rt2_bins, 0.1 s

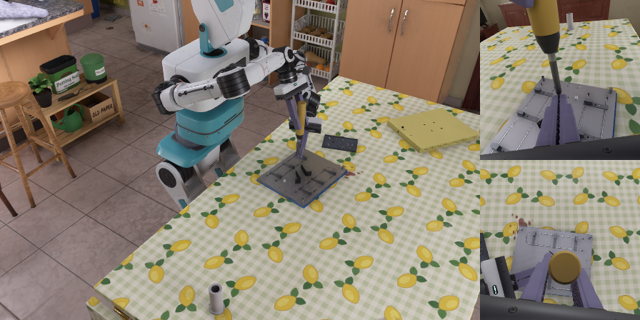R 424 51 251, 40 -6 -92, -17 -98 -1, 31. L 416 67 95, 27 -83 -48, -95 -31 -1, 2. Base. Camera 1045 -1211 1153, -46 65 -61, 82 57 -2

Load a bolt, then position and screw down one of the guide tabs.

0 128 129 128 128 128 146 254 128 128 130 128 128 128 255 128 128 128
